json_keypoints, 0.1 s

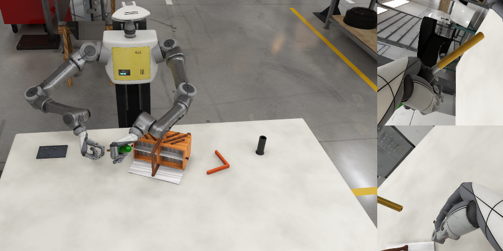R 702 -161 127, 22 89 -41, 72 -43 -54, 0, tips 19 45 122, 20 56 123, 7 47 74, -11 44 66. L 870 -86 206, 68 -14 -72, -21 90 -37, 0, tips 22 -64 115, 22 -41 73, 6 -39 73, -10 -36 67. Base. Camera 2077 -5 1333, -78 15 -60, 15 99 5
{"right": {"points": [676.0, -267.3, 176.4, 694.8, -156.7, 132.8, 709.3, -165.2, 121.9], "thumb": [18.7, 44.5, 122.2], "index": [19.6, 56.5, 123.2], "middle": [7.2, 47.3, 74.2], "ring": [-10.6, 44.4, 66.3]}, "left": {"points": [788.5, -69.8, 292.8, 867.7, -77.2, 202.5, 872.0, -95.2, 209.9], "thumb": [22.4, -63.8, 115.4], "index": [21.7, -41.1, 72.8], "middle": [6.3, -39.5, 73.3], "ring": [-10.0, -36.0, 67.3]}, "base": [0.0, 0.0, 0.000]}

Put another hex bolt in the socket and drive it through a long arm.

{"right": {"points": [685.1, -261.9, 190.3, 703.9, -151.3, 146.6, 718.4, -159.9, 135.7], "thumb": [19.6, 46.5, 121.4], "index": [19.8, 55.4, 123.1], "middle": [7.1, 47.4, 74.5], "ring": [-10.6, 44.4, 65.7]}, "left": {"points": [776.1, -75.8, 277.1, 855.0, -83.1, 186.5, 859.2, -101.2, 193.9], "thumb": [24.5, -71.2, 109.7], "index": [22.5, -48.9, 60.0], "middle": [5.9, -48.5, 62.3], "ring": [-10.7, -46.9, 59.2]}, "base": [0.0, -0.1, 0.000]}
